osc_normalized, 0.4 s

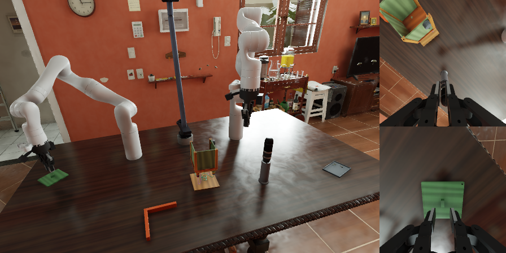R 124 -743 71, 0 0 -100, -73 -68 0, 28. L 439 174 302, -1 0 -100, -74 68 1, 10. Camera 1140 -254 665, -87 22 -43, 27 96 -5

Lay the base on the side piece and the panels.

[0.000, 0.000, 0.000, 0.000, 0.000, 0.000, 0.36, 0.098, 0.556, 0.021, -0.010, -0.004, 0.564, 0.77]
